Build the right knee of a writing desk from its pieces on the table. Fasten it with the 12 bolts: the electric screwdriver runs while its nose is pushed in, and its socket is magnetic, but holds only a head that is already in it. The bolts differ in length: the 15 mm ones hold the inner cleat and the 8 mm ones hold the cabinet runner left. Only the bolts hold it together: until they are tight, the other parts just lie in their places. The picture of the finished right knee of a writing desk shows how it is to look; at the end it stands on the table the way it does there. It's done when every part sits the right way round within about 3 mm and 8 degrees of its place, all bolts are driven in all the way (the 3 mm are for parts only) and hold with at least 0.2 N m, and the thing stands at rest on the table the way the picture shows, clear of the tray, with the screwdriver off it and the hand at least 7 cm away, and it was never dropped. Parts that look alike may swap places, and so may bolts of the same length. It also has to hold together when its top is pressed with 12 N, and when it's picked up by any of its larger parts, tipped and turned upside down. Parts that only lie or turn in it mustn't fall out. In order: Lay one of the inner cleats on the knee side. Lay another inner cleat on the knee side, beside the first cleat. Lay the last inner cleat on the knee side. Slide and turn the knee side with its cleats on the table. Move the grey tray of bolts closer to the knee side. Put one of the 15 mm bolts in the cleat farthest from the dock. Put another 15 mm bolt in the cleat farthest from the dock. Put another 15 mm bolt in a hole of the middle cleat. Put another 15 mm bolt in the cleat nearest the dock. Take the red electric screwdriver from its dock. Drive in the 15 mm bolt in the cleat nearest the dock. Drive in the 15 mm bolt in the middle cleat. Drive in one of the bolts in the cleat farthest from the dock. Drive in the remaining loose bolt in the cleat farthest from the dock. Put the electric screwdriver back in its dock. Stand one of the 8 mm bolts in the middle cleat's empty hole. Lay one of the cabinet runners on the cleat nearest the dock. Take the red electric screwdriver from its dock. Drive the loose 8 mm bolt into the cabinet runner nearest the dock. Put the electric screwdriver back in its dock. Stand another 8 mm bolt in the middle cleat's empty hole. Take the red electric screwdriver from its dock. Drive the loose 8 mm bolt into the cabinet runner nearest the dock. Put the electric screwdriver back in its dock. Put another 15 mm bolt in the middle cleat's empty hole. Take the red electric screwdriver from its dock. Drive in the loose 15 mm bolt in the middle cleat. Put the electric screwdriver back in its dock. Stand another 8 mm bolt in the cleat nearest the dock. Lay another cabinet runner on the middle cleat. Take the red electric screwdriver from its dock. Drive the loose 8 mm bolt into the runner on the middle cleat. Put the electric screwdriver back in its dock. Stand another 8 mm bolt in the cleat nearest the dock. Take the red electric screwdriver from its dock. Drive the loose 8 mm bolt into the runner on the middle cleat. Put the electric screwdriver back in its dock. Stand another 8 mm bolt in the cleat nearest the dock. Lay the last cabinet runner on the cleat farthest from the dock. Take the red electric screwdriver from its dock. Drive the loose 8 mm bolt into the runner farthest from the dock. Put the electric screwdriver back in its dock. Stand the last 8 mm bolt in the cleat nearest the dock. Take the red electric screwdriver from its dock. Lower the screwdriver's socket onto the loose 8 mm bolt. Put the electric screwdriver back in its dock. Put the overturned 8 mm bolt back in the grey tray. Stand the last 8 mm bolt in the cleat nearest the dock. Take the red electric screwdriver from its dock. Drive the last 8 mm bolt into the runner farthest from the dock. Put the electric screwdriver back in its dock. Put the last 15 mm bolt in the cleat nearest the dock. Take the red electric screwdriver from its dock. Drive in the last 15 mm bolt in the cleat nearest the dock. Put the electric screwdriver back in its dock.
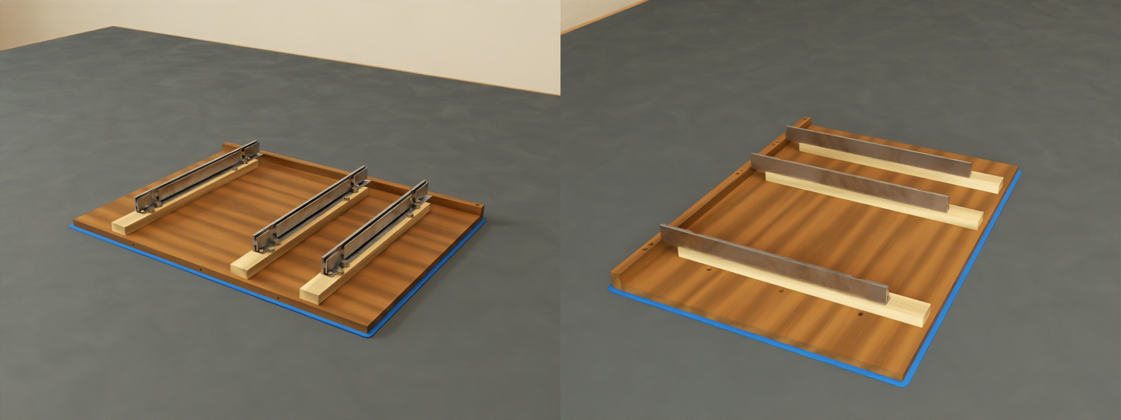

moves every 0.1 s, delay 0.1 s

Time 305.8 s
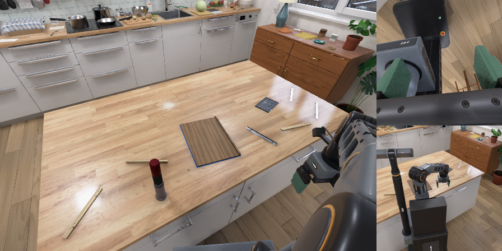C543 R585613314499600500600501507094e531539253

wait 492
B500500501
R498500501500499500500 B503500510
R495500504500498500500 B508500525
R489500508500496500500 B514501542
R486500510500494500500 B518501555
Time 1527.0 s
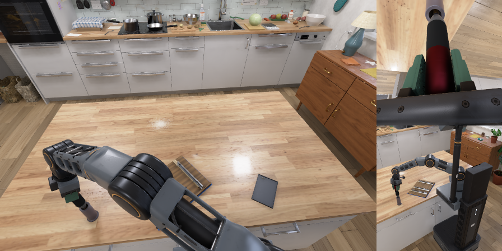C543 R396656328479597485559500419035e478582297

R500462500
R499462500
R501462500
R508465499500499500500
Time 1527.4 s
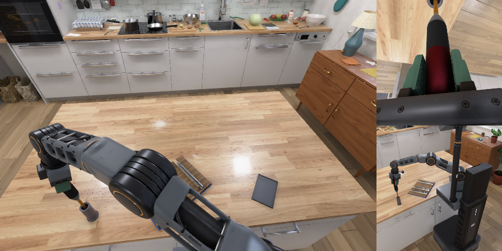C543 R396637328479597485559500419035e480578296

R517471500
R531487503500499500500
R543503506500498500500
R549511506
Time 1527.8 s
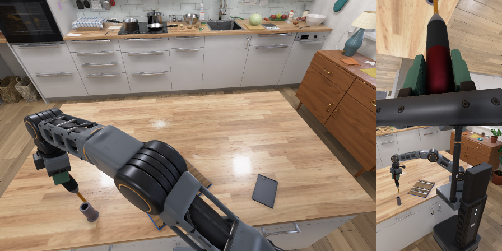C543 R403627329479597485560501420035e486568294

R551511506500498500500
R551512506500498499500
R549513506500498499500
R547513505
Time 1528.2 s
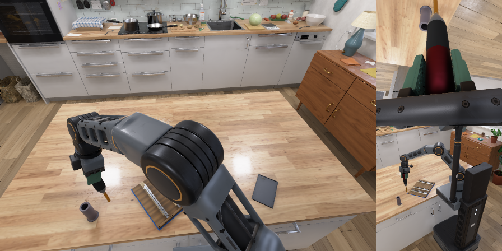C543 R425632332479597485562501422035e500556292

R547511504500498499500
R548511504
R547511505500498500500
R547511506499498500500
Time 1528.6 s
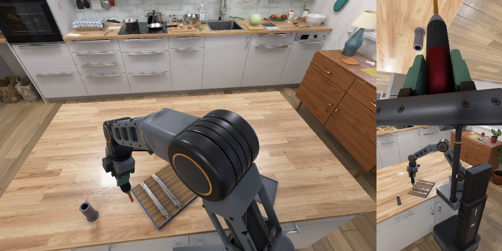C543 R443637333480597484564501423035e510550291

R546512506
R540518506500499499500
R532524504
R518522503
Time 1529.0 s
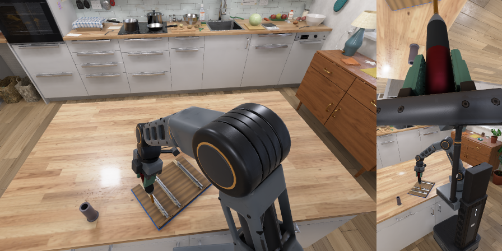C543 R464645336480597483566501425035e517547291

R506516502
R500508501
hold
hold
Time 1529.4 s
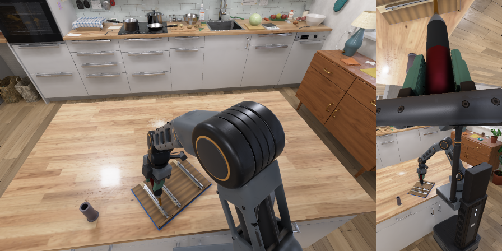C543 R469652337481597483566500425035e517548294

hold
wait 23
R499500498
R498501496
R497503496
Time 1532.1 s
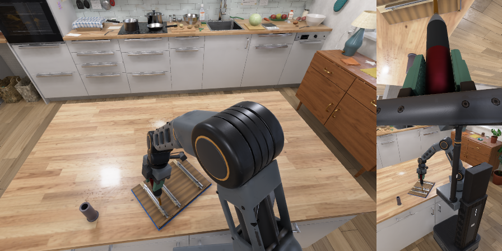C543 R469652337481597483566500425035e517548294

R497504497
R498504498
R499505499
R500505500
